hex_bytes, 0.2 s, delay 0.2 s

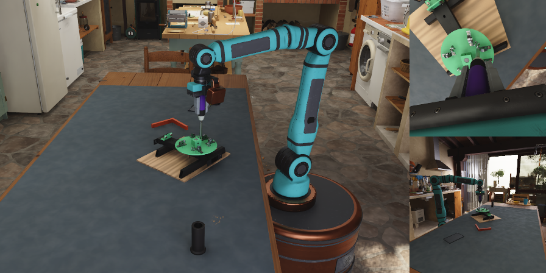R -8 624 1573, -1 100 0, 81 1 59, 29. Base. Camera 846, 0 43 90, 100 -1 0

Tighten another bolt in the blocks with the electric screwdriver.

8277CB833800800800FF4800800800
